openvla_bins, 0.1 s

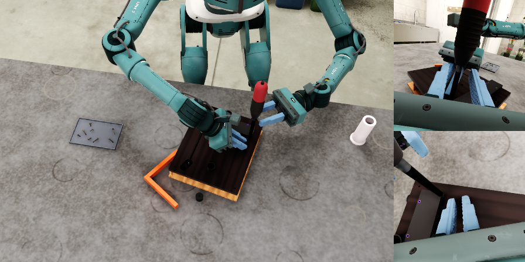R 131 36 1171, 69 39 61, 0 84 -54, 11. L 178 -40 1134, -90 32 -28, -43 -72 54, 34. Base. Camera 1830, 0 -54 -84

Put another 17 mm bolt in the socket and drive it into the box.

128 128 128 128 128 128 26 124 130 126 128 128 128 78 128 128 128
